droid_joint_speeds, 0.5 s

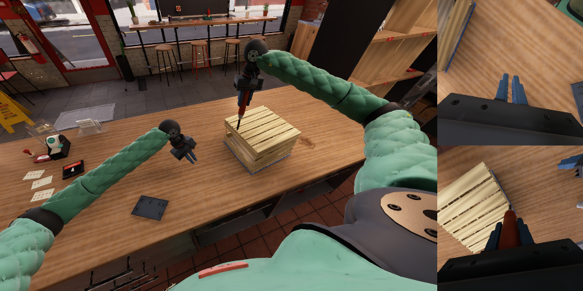R joints 61 63 -51 115 -95 102 -125, 695 -373 1132, 3 8 -100, 13 99 9, 30. L joints 51 24 -66 107 71 -88 97, 638 -92 904, -16 -33 -93, -44 87 -23, 9. Torso joints 762. Base. Head -21 46. Camera 140 -33 1521, 64 -25 -73, -36 -93 0

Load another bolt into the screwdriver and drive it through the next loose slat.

[0.15, -0.05, -0.19, -0.06, -0.04, 0.07, -0.03, 0.81, 0.01, 0.36, -0.27, 0.28, -0.22, 0.00, -0.97, 0.91, 0.008, 0.000, 0.000, 0.002, 0.00, 0.00]
